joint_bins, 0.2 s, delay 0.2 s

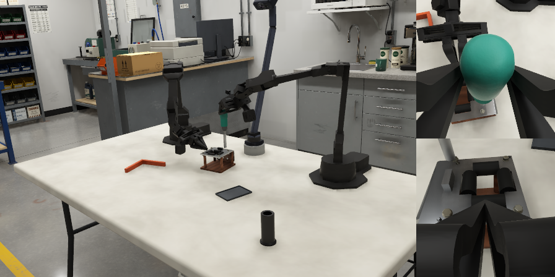R joints 45 16 122 95 46 -131, 271 -52 83, -14 87 -47, 99 16 0, 0. L joints 60 -4 105 40 39 125, 218 22 243, -3 -78 -63, -100 4 0, 34. Camera 1430 1217 632, -65 -70 -28, -72 69 -6

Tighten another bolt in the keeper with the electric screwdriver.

128 128 128 128 128 128 0 128 128 128 128 128 128 93
